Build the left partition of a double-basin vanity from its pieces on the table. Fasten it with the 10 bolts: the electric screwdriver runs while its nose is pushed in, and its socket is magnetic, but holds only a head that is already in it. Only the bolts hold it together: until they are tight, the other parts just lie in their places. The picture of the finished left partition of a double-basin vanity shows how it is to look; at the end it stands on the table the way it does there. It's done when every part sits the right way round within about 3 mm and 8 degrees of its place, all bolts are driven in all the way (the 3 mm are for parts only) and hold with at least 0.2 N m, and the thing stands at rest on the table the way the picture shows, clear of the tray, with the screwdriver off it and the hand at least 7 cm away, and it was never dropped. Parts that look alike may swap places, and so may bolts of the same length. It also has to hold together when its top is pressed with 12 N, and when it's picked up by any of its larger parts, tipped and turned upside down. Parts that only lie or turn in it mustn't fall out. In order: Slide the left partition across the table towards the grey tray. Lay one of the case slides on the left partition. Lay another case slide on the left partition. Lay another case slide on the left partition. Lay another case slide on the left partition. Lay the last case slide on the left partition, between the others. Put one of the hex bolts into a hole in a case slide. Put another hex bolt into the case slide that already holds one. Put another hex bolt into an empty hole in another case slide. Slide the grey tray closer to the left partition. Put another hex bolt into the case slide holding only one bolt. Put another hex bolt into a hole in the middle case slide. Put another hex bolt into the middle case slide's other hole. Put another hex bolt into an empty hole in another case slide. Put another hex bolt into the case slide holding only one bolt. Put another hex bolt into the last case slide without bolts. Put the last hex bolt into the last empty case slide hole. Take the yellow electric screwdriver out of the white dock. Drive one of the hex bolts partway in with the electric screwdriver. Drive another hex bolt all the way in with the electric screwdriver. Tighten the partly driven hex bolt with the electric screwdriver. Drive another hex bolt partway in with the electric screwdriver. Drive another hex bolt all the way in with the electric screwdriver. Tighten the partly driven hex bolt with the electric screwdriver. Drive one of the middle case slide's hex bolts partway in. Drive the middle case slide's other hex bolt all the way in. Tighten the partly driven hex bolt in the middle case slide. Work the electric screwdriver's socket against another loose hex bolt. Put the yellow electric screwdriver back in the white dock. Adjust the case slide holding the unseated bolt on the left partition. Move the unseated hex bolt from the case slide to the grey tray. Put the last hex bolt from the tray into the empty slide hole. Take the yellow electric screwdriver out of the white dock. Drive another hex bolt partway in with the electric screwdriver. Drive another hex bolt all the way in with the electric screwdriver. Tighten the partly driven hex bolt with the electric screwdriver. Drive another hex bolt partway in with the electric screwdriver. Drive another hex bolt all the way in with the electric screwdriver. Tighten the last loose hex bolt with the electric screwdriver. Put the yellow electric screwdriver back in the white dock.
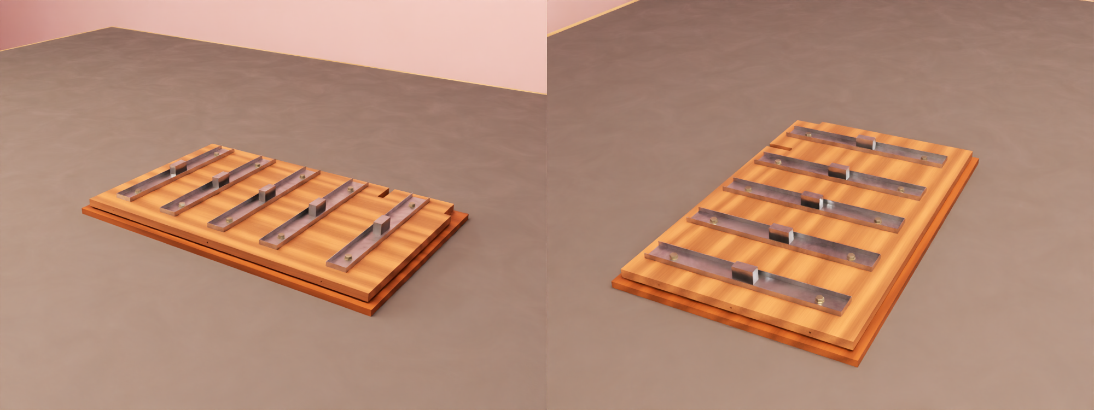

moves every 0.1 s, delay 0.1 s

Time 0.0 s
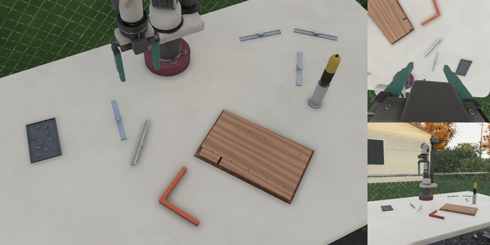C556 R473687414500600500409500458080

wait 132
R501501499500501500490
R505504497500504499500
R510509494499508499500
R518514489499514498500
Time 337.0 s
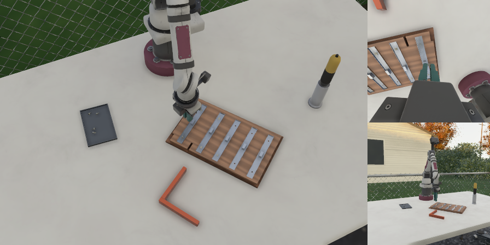C556 R506753427502597522429486569007

R549502506490488500500
R548505502491490499500
R545509496492491497500
R540512492494492497500
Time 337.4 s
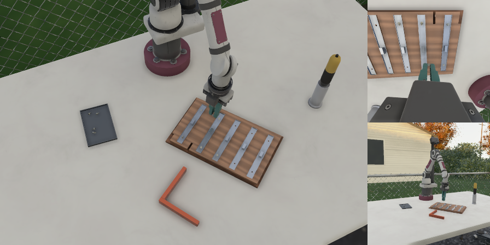C556 R527754429497600507418493557007

R531512491496495497500
R522511492497497498500
R512509494
R505506496
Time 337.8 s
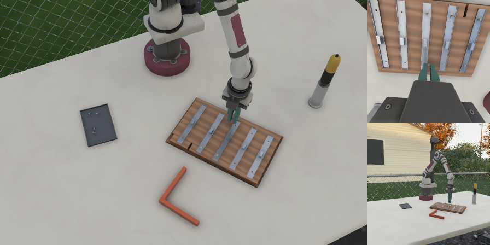C556 R541759426498600500414499550007

R502504498
R502503499
R501501499500500499500
hold
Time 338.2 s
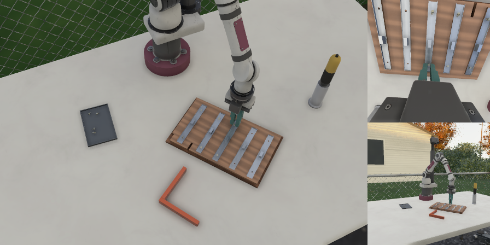C556 R542761425499600500414499550007

R500500500
hold
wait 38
R501501500
R502503501
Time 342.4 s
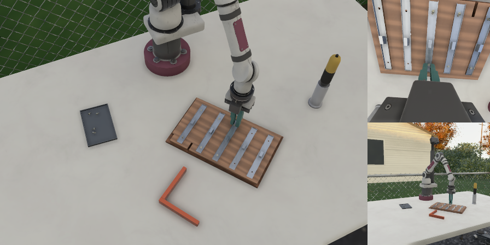C556 R542761425500600500414500550007

R502503501
R501503501
R500502501
R500501501
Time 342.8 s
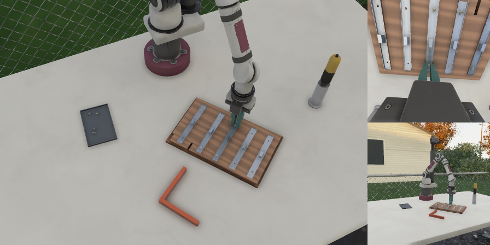C556 R543762425500600500414500550007

R501501501
hold
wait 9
R500501500
hold
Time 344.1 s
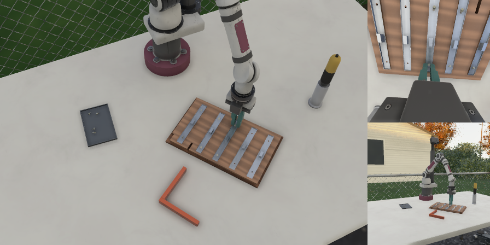C556 R543763426500600500414500550007

R500501500
R500501500
hold
hold
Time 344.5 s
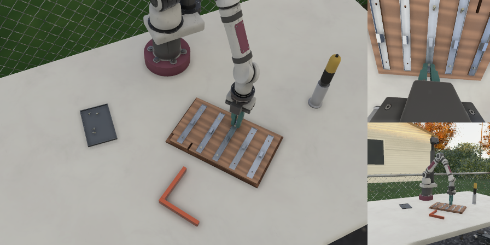C556 R543763426500600500414500550007

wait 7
R500500500500500500504
hold
hold
hold
hold
